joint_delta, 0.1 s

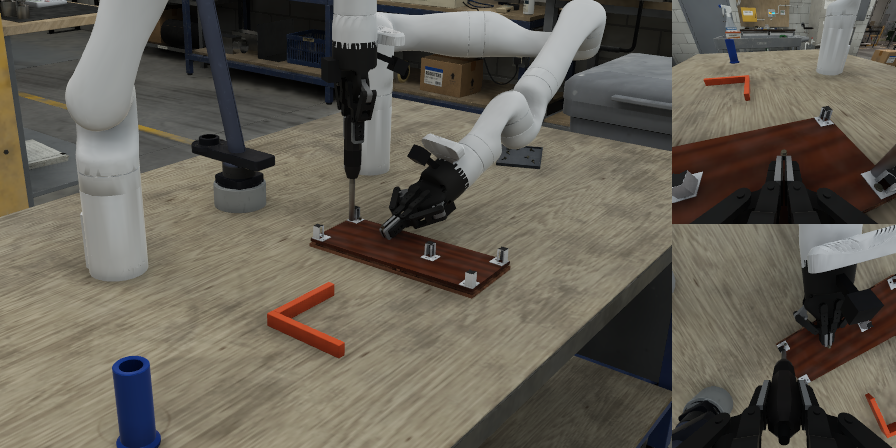R joints 47 24 -24 102 11 56 -14, 240 44 190, 0 0 -100, 88 -48 0, 28. L joints -36 88 -62 121 29 16 82, 340 32 36, -23 -86 -46, -97 26 0, 2. Camera 1074 -1027 571, -58 72 -38, 77 63 1

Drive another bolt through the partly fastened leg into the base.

R501503501505502493498472 L501500502500501499500498
